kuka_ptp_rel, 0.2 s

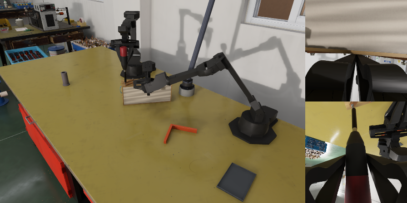R joints 47 -9 103 0 39 0, 378 -133 278, 51 54 -67, -73 69 0, 36. L joints 50 40 74 77 72 -109, 271 -75 135, -58 -75 -31, 79 -61 -1, 0. Camera 1002 781 664, -58 -64 -50, -74 67 1

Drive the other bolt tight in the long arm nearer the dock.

R: PTP_REL {A1 0.00, A2 0.00, A3 0.32, A4 -0.02, A5 -0.39, A6 0.01}
R: GRIP(25.8)
